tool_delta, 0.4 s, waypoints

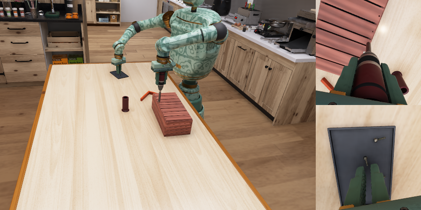R -259 785 1819, 0 100 0, -68 0 -74, 10. L 58 570 1219, 0 100 0, -93 0 -38, 33. Base. Camera 1575, 4 51 86, 100 -7 0

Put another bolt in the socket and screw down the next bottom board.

R500500500500500500501 L499500504500500500467 B500500500
